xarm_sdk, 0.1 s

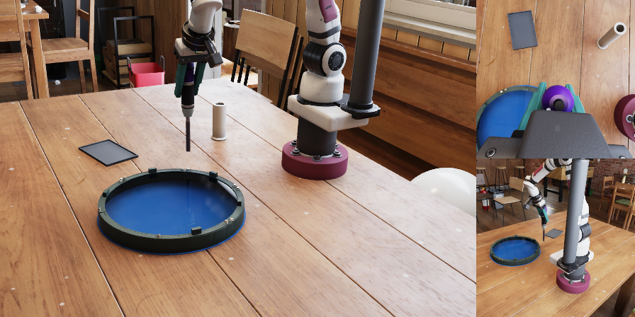R 324 -81 221, -1 -43 -90, -100 1 0, 30. Camera 787 1018 585, -44 -80 -41, -88 47 3
arm.set_servo_cartesian([324.1, -81.5, 221.2, 179.8, -25.6, -90.3])
arm.set_gripper_position(321)

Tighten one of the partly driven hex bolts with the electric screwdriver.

arm.set_servo_cartesian([332.9, -66.1, 210.8, 180.1, -25.2, -88.2])
arm.set_gripper_position(0)
